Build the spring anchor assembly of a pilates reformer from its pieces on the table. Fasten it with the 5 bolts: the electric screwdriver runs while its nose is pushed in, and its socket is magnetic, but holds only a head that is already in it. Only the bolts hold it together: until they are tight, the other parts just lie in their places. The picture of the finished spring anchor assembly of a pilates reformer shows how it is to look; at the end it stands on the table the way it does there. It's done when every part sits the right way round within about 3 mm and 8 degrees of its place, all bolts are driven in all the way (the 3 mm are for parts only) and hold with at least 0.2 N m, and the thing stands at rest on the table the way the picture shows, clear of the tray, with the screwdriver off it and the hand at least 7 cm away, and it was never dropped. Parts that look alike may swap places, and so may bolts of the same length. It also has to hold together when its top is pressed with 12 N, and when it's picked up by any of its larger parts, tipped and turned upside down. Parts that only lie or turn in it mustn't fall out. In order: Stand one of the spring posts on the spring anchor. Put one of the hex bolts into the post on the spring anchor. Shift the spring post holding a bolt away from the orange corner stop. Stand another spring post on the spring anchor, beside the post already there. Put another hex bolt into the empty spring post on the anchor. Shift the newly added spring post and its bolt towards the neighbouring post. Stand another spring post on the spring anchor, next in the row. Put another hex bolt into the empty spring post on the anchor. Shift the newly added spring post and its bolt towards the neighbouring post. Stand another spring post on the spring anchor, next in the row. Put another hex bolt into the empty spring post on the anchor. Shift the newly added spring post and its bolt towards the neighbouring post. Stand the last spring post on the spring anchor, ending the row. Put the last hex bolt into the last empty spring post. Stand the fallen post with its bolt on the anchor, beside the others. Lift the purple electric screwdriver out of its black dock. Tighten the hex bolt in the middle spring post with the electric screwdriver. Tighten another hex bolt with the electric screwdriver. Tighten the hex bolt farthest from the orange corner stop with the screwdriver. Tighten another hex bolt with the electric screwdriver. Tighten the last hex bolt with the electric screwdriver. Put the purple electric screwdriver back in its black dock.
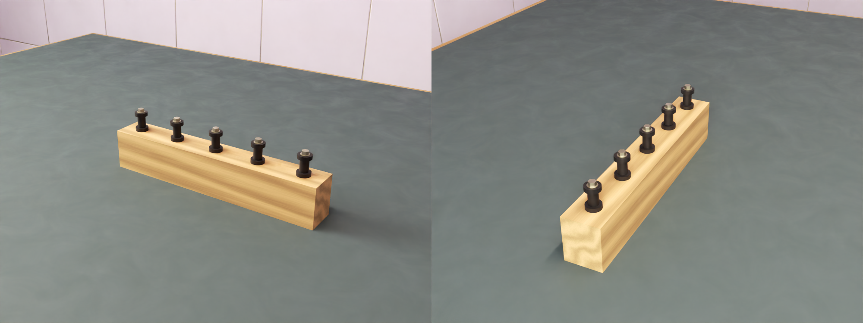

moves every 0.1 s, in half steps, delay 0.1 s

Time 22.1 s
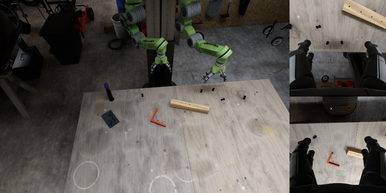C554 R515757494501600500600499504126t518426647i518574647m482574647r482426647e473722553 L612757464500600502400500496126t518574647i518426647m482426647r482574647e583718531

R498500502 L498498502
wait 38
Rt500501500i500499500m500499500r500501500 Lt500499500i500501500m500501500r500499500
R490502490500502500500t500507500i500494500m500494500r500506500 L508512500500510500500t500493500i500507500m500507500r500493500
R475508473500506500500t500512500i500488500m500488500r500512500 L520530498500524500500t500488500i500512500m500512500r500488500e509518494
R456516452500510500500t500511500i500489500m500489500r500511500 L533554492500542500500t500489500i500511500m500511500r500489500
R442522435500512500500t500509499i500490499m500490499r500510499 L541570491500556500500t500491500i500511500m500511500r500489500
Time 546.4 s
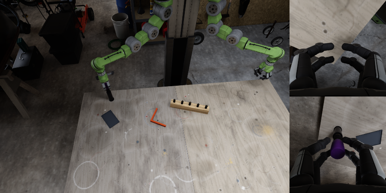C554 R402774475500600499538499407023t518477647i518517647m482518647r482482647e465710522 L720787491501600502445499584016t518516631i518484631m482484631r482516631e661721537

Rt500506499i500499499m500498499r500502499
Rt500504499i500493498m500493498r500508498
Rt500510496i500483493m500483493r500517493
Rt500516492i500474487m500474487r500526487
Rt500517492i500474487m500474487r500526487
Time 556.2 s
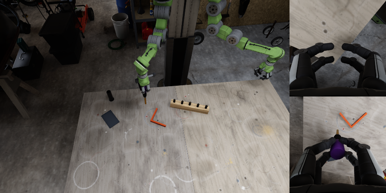C554 R483745437500600499538499407007t519488645i518511645m482511646r482487646e505700510 L720788491501600502445499584016t518516631i518484631m482484631r482516631e661721538

R583496479i502477488m502478489r502524488e535502482
R584498481i502477488m502478489r502524488 Le502498498
R585498485i502477488m502478489r502524488
R586498491i502477488m502478489r502524488
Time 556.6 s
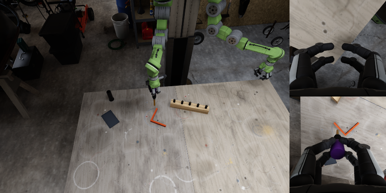C554 R500745432500600500538500407007t519488645i518511645m482511646r482487646e512699507 L720788491501600502445499584016t518516631i518484631m482484631r482516631e661722538

R586502499i502477488m502478489r502524488
R584498499i502477488m502478489r502524488
R584498499i502477488m502478489r502524488
R584498501i502477488m502478489r502524488e537502494
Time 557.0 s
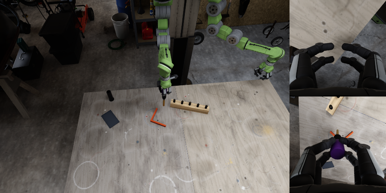C554 R518746431500600500537500407007t519488645i518511645m482511646r482487646e520698506 L720788491501600502445499584016t518516631i518484631m482484631r482516631e661721538

R585500503i502477488m502478489r502524488
R585500505i502477488m502478489r502524488
R586496509i502477488m502478489r502524488
R586498515i502477488m502478489r502524488e539502501
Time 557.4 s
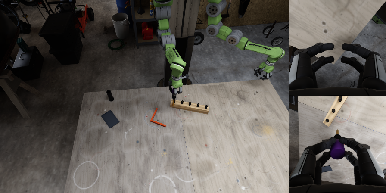C554 R536746431500600500537500407006t519488645i518511645m482511646r482487646e528698506 L720788491501600502445499584016t518516631i518484631m482484631r482516631e661722538

R583498522i502477488m503478489r502524488 Le502494498
R582498526i502477488m503478489r502524488
R580496527i503477488m503478489r503524488
R578500529i503477488m503478489r503524488e536508506
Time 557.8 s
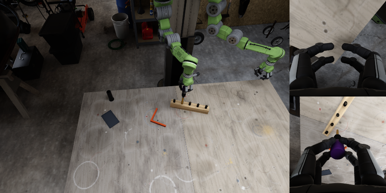C554 R554746435500600500538500407006t519488645i518511645m482511646r482487646e536698508 L720788491501600502445499584016t518516631i518484631m482484631r482516631e661721538

R575498530i503477488m503478489r503524488
R559506526i503477488m503478488r503524487e528514504
R539512518i503477488m503478488r503524487 Le502492498
R517514511i503477488m503478489r503524488
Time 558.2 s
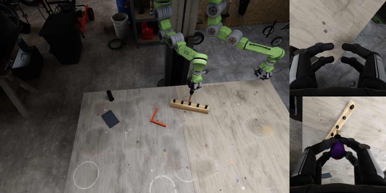C554 R568747440500600500538500407006t519488645i518511645m482511646r482487646e542700511 L720788491501600502445499584016t518516631i518484631m482484631r482516631e661722538

R503504505502500498500i503477488m503478489r503524488
Ri503477488m503478489r503524488
Ri503477488m503478489r503524488
Ri503477488m503478489r503524488
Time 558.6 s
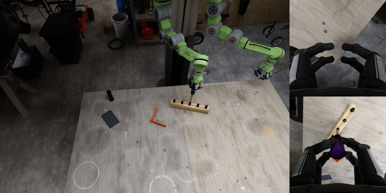C554 R570749441501600501538500407006t519488645i518511645m482511646r482487646e543701511 L720788491501600502445499584016t518516631i518484631m482484631r482516631e661721538

R498496502i503477488m503478489r503524488
Ri503477488m503478489r503524488
Ri503477488m503478489r503524488
Ri503477488m503478489r503524488
Ri503477488m503478489r503524488
Ri503477488m503478489r503524488
Ri503477488m503478489r503524488
Ri503477488m503478489r503524488
Ri503477488m503478489r503524488
Ri503477488m503478489r503524488
Ri503477488m503478489r503524488
Ri503477488m503478489r503524488
Ri503477488m503478489r503524488
Ri503477488m503478489r503524488
Ri503477488m503478489r503524488
Ri503477488m503478489r503524488
Ri503477488m503478489r503524488
Ri503477488m503478489r503524488
Ri503477488m503478489r503524488
Ri503477488m503478489r503524488
Ri503477488m503478489r503524488
Ri503477488m503478489r503524488
Ri503477488m503478489r503524488
Ri503477488m503478489r503524488
Ri503477488m503478489r503524488
Ri503477488m503478489r503524488
Ri503477488m503478489r503524488
Ri503477488m503478489r503524488
Ri503477488m503478489r503524488
Ri503477488m503478489r503524488
Ri503477488m503478489r503524488
Ri503477488m503478489r503524488
Ri503477488m503478489r503524488
Ri503477488m503478489r503524488
Ri503477488m503478489r503524488
Ri503477488m503478489r503524488
Ri503477488m503478489r503524488
Ri503477488m503478489r503524488
Ri503477488m503478489r503524488
Ri503477488m503478489r503524488
Ri503477488m503478489r503524488
R498498502i503477488m503478489r503524488
R498502502i503477488m503478489r503524488
R498508502i503477488m503478489r503524488
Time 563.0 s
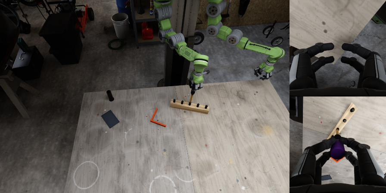C554 R570749441501600501538500407006t519488645i518511645m482511646r482487646e543701511 L720788491501600502445499584016t518516631i518484631m482484631r482516631e661721538

R498510502i503477488m503478489r503524488
R497510503i503477488m503478489r503524488
R497510503i503477488m503478489r503524488
R497510503i503477488m503478489r503524488
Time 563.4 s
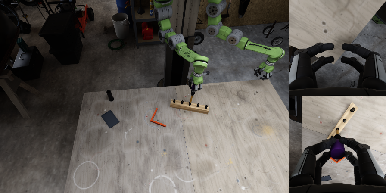C554 R570752440501600501538500407006t519488645i518511645m482511646r482487646e543702511 L720788491501600502445499584016t518516631i518484631m482484631r482516631e661721538

R497508503i503477488m503478489r503524488
R497510505t498513494i503477488m503478488r503524488
R497512505i503477488m503478488r503524488
Ri503477488m504478488r503524488
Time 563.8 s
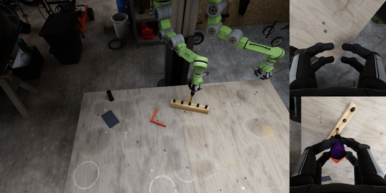C554 R570753441501600500538500407006t519488645i518511645m482511645r482487646e543703511 L720788491501600502445499584016t518516631i518484631m482484631r482516631e661721538

R498508502i503477488m504478489r504524488
Ri504477488m504478489r504524488
R499506504500500500500i504477488m504478489r504524488
Ri504477488m504478488r504524488
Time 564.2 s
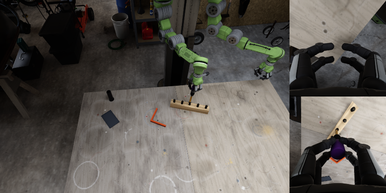C554 R570753440501600501538500407006t519488645i518511645m482511645r482487646e543703511 L720788491501600502445499584016t518516631i518484631m482484631r482516631e661721537

Ri504477488m504478488r504524488
Ri504477488m504478488r504524488
Ri504477488m504478488r504524488
Ri504477488m504478488r504524488
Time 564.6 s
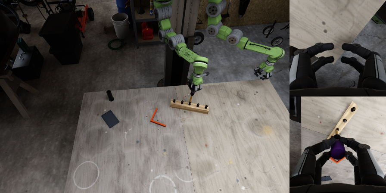C554 R570753441501600500538500407006t519488645i518511645m482511645r482487646e543703511 L720788491501600502445499584016t518516631i518484631m482484631r482516631e661721537

Ri504477488m504478488r504524488
R496506501i504477488m504478488r504524488
R496508501i504477488m504478488r504524488
Ri504477488m504478488r504524488
R498510502i504477488m504478488r504524488
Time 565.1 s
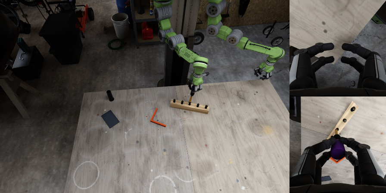C554 R570753440501600500538500407006t519488645i518511645m482511645r482487646e543703511 L720788491501600502445499584016t518516631i518484631m482484631r482516631e661721537

R499512504i504477488m504478488r504524488
R497512505i504477488m504478488r504524488
Ri504477488m504478488r504524488
Ri504477488m504478488r504524488
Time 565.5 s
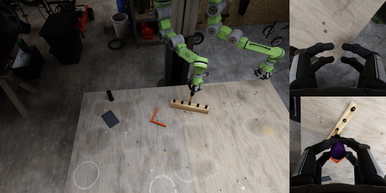C554 R570754440501600500538500407006t519488645i518511645m482511645r482487646e543703511 L720788491501600502445499584016t518516631i518484631m482484631r482516631e661721537

R499512504i504477488m504478488r504524488
Ri504477488m504478488r504524488
R497512505i504477488m504477488r504524488
Ri504477488m504477488r504524488
Ri504477488m504477488r504524488
R497514503i504477488m504477488r504524488
Ri504477488m504477488r504524488
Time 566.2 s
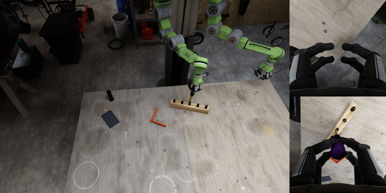C554 R570754440501600500538500407006t519489645i518511645m482511645r482487645e543704511 L720788491501600502445499584016t518516631i518484631m482484631r482516631e661721537

Ri504477488m504477488r504524488
Ri504477488m504477488r504524488
R499514504i504477488m504477488r504524488
R499516504i504477488m504477488r504524488
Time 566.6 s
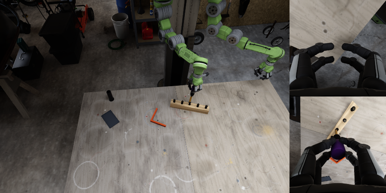C554 R570754440501600500538500407006t519489645i518511645m482511645r482487645e543704511 L720788491501600502445499584016t518516631i518484631m482484631r482516631e661721537

Ri504477488m504477488r504524488
Ri504477488m504477488r504524489
R497518505i504477488m504477488r504524489
Ri504477488m504477488r504524489
Ri504477488m504477488r504524489
R499518504i504477488m504477488r504524489
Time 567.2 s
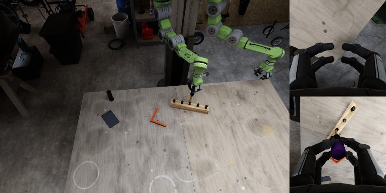C554 R570754440501600500538500407006t519489645i518511645m482511645r482487645e543704511 L720788491501600502445499584016t518516631i518484631m482484631r482516631e661721537

Ri504477488m504477488r504524488
R497518505i504477488m504477488r504524488
Ri504477488m504477488r504524489
Ri504477488m504477488r504524489
Ri504477488m504477488r504524489
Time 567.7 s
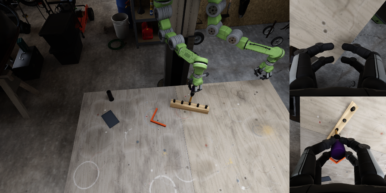C554 R570754440501600500538500407006t519489645i518511645m482511645r482487645e543704511 L720788491501600502445499584016t518516631i518484631m482484631r482516631e661721537

Ri504477488m504477488r504524489
Ri504477488m504477488r504524489
Ri504477488m504477488r504524489
Ri504477488m504477488r504524489
Ri504477488m504477488r504524489
Ri504477488m504477488r504524489
Ri504476488m504477488r504524489
R497502505i504476488m504477488r504524489
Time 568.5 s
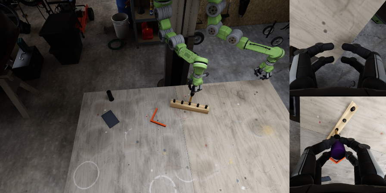C554 R570754440501600500538500407006t519489645i518511645m482511645r482487645e543704511 L720788491501600502445499584016t518516631i518484631m482484631r482516631e661721537

R495480505i504476488m504477488r504524489
R495472503i504477488m504477488r504524489
Ri504477488m504477488r504524488
Ri504477488m504477488r504524488
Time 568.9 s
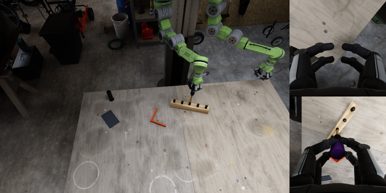C554 R569751440501600501538500407006t519488645i518511645m482511645r482487646e543702511 L720788490501600502445499584016t518516631i518484631m482484631r482516631e661721537

Ri504477488m504477488r504524488
Ri504477488m504477488r504524488
Ri504477488m504477488r504524488
Ri504477488m504477488r504524488
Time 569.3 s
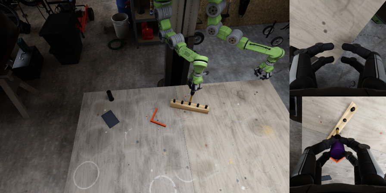C554 R569751441501600501538500407006t519488645i518511645m482511645r482487646e543702511 L720788491501600502445499584016t518516631i518484631m482484631r482516631e661721538

Ri504477488m504477488r504524488
Ri504477488m504477488r504524488
R498496502i504477488m504477488r504524488
Ri504477488m504477488r504524488
Ri504477488m504477488r504524488
Ri504477488m504477488r504524488
Ri504477488m504477488r504524488
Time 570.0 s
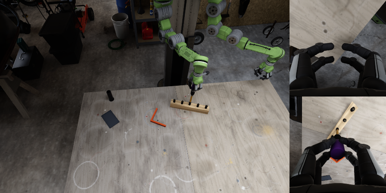C554 R569751440501600501538500407006t519488645i518511645m482511645r482487646e543702511 L720788491501600502445499584016t518516631i518484631m482484631r482516631e661721538

Ri504477488m504477488r504524488
Ri504477488m504477488r504524488
Ri504477488m504477488r504524488
Ri504477488m504477488r504524488
Ri504477488m504477488r504524488
Ri504477488m504477488r504524488
Ri504477488m504477488r504524488
Ri504477488m504477488r504524488
Ri504477488m504477488r504524488
Ri504477488m504477488r504524488
Ri504477488m504477488r504524488
Ri504477488m504477488r504524488
Ri504477488m504477488r504524488
Ri504477488m504477488r504524488
Ri504477488m504477488r504524488
Ri504477488m504477488r504524488
Ri504477488m504477488r504524488
Ri504477488m504477488r504524488
Ri504477488m504477488r505524488
Ri504477488m504477488r505524488
Ri504477488m504477488r505524488
Ri504477488m504477488r505524488
Ri504477488m505477488r505524488
Ri505477488m505477488r505524488
Ri505477488m505477488r505524488
Ri505477488m505477488r505524488
Ri505477488m505477488r505524488
R498498500i505477488m505477488r505524488
R498498498i505477488m505477488r505524488
Ri505477488m505477488r505524488
Ri505477488m505477488r505524488
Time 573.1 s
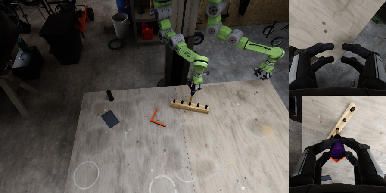C554 R569751440501600501538500407006t519488645i518511645m482511645r482487646e543702511 L720788491501600502445499584016t518516631i518484631m482484631r482516631e661721538

Ri505477488m505477488r505524488
Ri505477488m505477488r505524488
Ri505477488m505477488r505524488
Ri505477488m505477488r505524488
Ri505477488m505477488r505524488
Ri505477488m505477488r505524488
Ri505477488m505477488r505524488
Ri505477488m505477488r505524488
Ri505477488m505477488r505524488
Ri505477488m505477488r505524488
Ri505477488m505477488r505524488
Ri505477488m505477488r505524488
Ri505477488m505477488r505524488
Ri505477488m505477488r505524488
Ri505477488m505477488r505524488
Ri505477488m505477488r505524488
Ri505477488m505477488r505524488
Ri505477488m505477488r505524488
Ri505477488m505477488r505524488
Ri505477488m505477488r505524488
Ri505477488m505477488r505524488
Ri505477488m505477488r505524488
Ri505477488m505477488r505524488
Ri505477488m505477488r505524488
Ri505477488m505477488r505524488
Ri505477488m505477488r505524488
Ri505477488m505477488r505524488
Ri505477488m505477488r505524488
Ri505477488m505477488r505524488
Ri505477488m505477488r505524488
Ri505477488m505477488r505524488
Ri505477488m505477488r505524488
Ri505477488m505477488r505524488
Ri505477488m505477488r505524488
Ri505477488m505477488r505524488
Ri505477488m505477488r505524488
Ri505477488m505477488r505524488
Ri505477488m505477488r505524488
Ri505477488m505477488r505524488
Ri505477488m505477488r505524488
Ri505477488m505477488r505524488
R498500502i505477488m505477488r505524488
R499504504i505477488m505477488r505524488
R499506504i505477488m505477488r505524488
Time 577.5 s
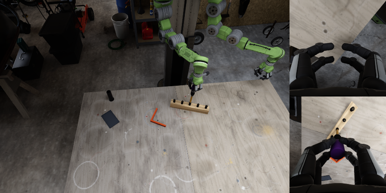C554 R569752440501600501538500407006t519488645i518511645m482511645r482487646e543702511 L720788491501600502445499584016t518516631i518484631m482484631r482516631e661721538

R498506502i505477488m505477488r505524488
R498506502i505477488m505477488r505524488
R498506502i505477488m505477488r505524488
Ri505477488m505477488r505524488
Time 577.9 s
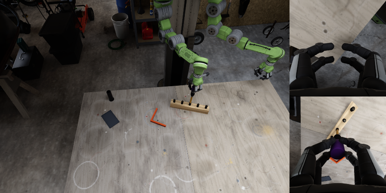C554 R570753440501600500538500407006t519488645i518511645m482511645r482487646e543703511 L720788491501600502445499584016t518516631i518484631m482484631r482516631e661721538

Ri505477488m505477488r505524488
Ri505477488m505477488r505524488
Ri505477488m505477488r505524488
Ri505477488m505477488r505524488
Ri505477488m505477488r505524488
Ri505477488m505477488r505524488
Ri505477488m505477488r505524488
Ri505477488m505477488r505524488
Ri505477488m505477488r505524488
Ri505477488m505477488r505524488
R497504503i505477488m505477488r505524488
Ri505477488m505477488r505524488
R497506503i505477488m505477488r505524488
R497508503i505477488m505477488r505524488
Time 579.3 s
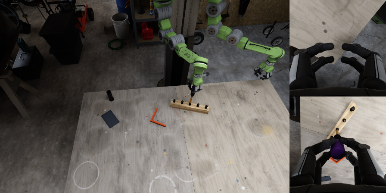C554 R570754440501600500538500407006t519488645i518511645m482511645r482487646e543703511 L720788491501600502445499584016t518516631i518484631m482484631r482516631e661721537

R497510505i505477488m505477488r505524488
R497510505i505477488m505477488r505524488
Ri505477488m505477488r505524488
Ri505477488m505477488r505524488
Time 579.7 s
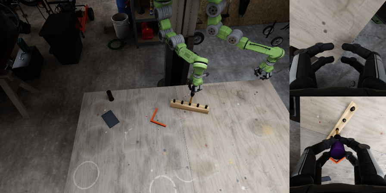C554 R570754440501600500538500407006t519488645i518511645m482511645r482487646e543703511 L720788491501600502445499584016t518516631i518484631m482484631r482516631e661721537

Ri505477488m505477488r505524488
Ri505477488m505477488r505524488
R498510502i505477488m505477488r505524488
Ri505477488m505477488r505524488
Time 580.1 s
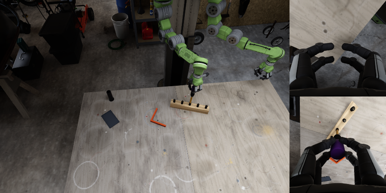C554 R570754440501600500538500407006t519488645i518511645m482511645r482487646e543703511 L720788491501600502445499584016t518516631i518484631m482484631r482516631e661721537

Ri505477488m505477488r506524488
Ri505477488m505477488r506524488
R497508505i505477488m506477488r506524488
Ri505477488m506477488r506524488
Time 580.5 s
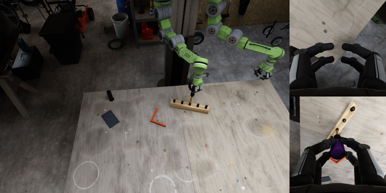C554 R570755440501600500538500407006t519488645i518511645m482511645r482487646e543704511 L720788491501600502445499584016t518516631i518484631m482484631r482516631e661721537

R497510503i506477488m506477488r506524488
R497510503i506477488m506477488r506524488
Ri506477488m506477488r506524488
Ri506477488m506477488r506524488
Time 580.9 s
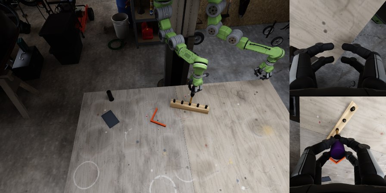C554 R570755440501600500538500407006t519488645i518511645m482511645r482487646e543704511 L720788491501600502445499584016t518516631i518484631m482484631r482516631e661721537

R497510505i506477488m506477488r506524488
Ri506477488m506477488r506524488
Ri506477488m506477488r506524488
Ri506477488m506477488r506524488
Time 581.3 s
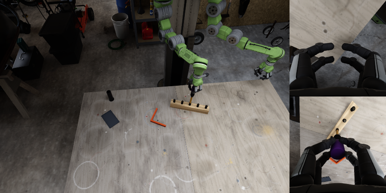C554 R570755440501600500538500407006t519488645i518511645m482511645r482487646e543704511 L720788491501600502445499584016t518516631i518484631m482484631r482516631e661721537

R497510503i506477488m506477488r506524488
Ri506477488m506477488r506524488
Ri506477488m506477488r506524488
R498510502i506477488m506477488r506524488
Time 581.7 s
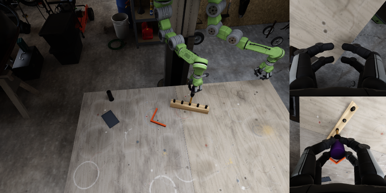C554 R570755440501600500538500407006t519488645i518511645m482511645r482487646e543704511 L720788491501600502445499584016t518516631i518484631m482484631r482516631e661721537

Ri506477488m506477488r506524488
Ri506477488m506477488r506524488
Ri506477488m506477488r506524488
Ri506477488m506477488r506524488
